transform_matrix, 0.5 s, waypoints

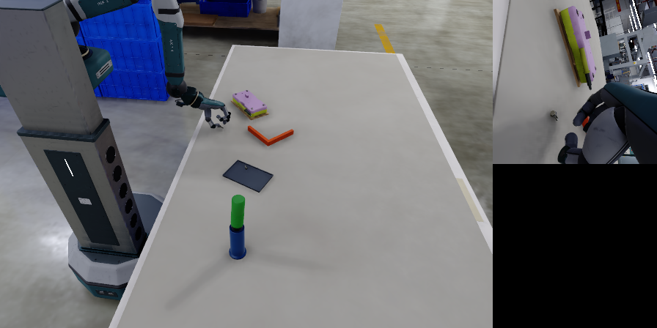R 146 -487 783, -32 -41 -85, 68 -73 10, 6, tips 18 32 106, 18 62 108, 6 43 74. Base. Camera -930 -734 1551, 74 10 -66, 14 -99 0
matrix: 0.663 0.677 -0.319 0.146 0.548 -0.730 -0.409 -0.487 -0.510 0.096 -0.855 0.783; gripper: 0.006; thumb: 0.018 0.032 0.106; index: 0.018 0.062 0.108; middle: 0.006 0.043 0.074
base: 0.000 0.000 0.000

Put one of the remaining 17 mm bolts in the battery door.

matrix: 0.306 0.885 -0.351 0.166 0.391 -0.453 -0.801 -0.482 -0.868 0.108 -0.485 0.780; gripper: 0.007; thumb: 0.018 0.031 0.106; index: 0.018 0.063 0.107; middle: 0.006 0.044 0.074
